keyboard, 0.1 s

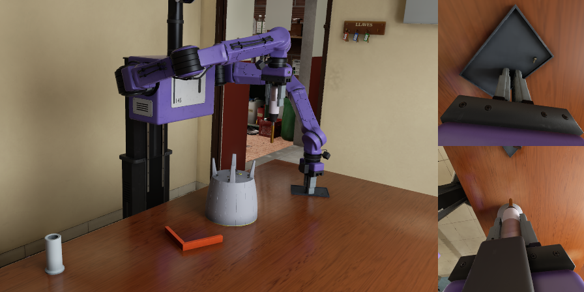R 204 241 1536, 0 100 0, 80 0 -60, 35. L 380 603 1646, 0 100 0, 46 0 -89, 11. Base. Camera 619, 1 26 97, 100 -4 0

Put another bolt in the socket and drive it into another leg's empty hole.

R> x11 L> x3
